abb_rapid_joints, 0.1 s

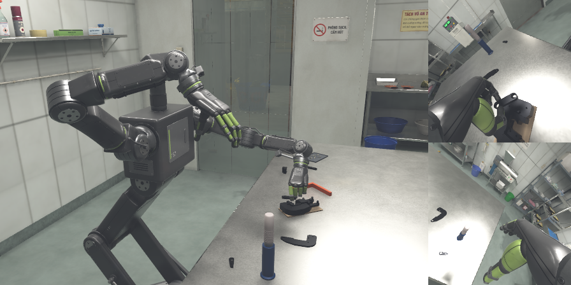R joints 5 126 30 111 -64 73 -144, 386 -304 472, 0 0 -100, 100 0 0, 96, tips 15 -12 123, 21 106 124, 4 106 125, -13 107 122, -28 104 102. L joints 52 44 -51 75 98 -78 -69, 506 221 68, 0 -4 -100, -4 100 -4, 4, tips 16 -32 107, 18 -58 109, 6 -45 63, -10 -43 56, -22 -42 51. Torso joints 393. Base. Camera 744 -1152 749, -38 88 -30, 92 39 -2
T_ROB_R: MoveAbsJ [4.5,126.1,29.6,110.7,-63.8,72.7,-144.2], vmax, fine, tool0;
T_ROB_R: g_MoveTo 96.0;
T_ROB_R: Set_thumb [14.9,-11.9,123.1];
T_ROB_R: Set_index [21.1,105.6,124.2];
T_ROB_R: Set_middle [3.9,106.2,125.3];
T_ROB_R: Set_ring [-12.6,106.7,121.6];
T_ROB_R: Set_little [-28.2,104.4,102.2];
T_ROB_L: MoveAbsJ [52.4,43.5,-51.2,75.3,98.2,-77.8,-69.0], vmax, fine, tool0;
T_ROB_L: g_MoveTo 4.4;
T_ROB_L: Set_thumb [16.5,-32.2,107.1];
T_ROB_L: Set_index [18.1,-58.2,108.6];
T_ROB_L: Set_middle [6.4,-44.9,62.8];
T_ROB_L: Set_ring [-10.3,-43.1,56.0];
T_ROB_L: Set_little [-22.0,-41.6,51.0];
Set_torso [392.7];
Set_base [0.0,0.0,0.0];

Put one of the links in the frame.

T_ROB_L: MoveAbsJ [51.7,45.8,-49.1,73.0,98.0,-74.8,-65.4], vmax, fine, tool0;
T_ROB_L: g_MoveTo 0.0;
T_ROB_L: Set_thumb [16.2,-38.2,103.9];
T_ROB_L: Set_index [20.2,-47.2,101.6];
T_ROB_L: Set_middle [6.4,-44.9,62.7];
T_ROB_L: Set_ring [-10.7,-42.7,55.5];
T_ROB_L: Set_little [-21.6,-41.5,51.0];
Set_base [0.1,0.0,0.0];
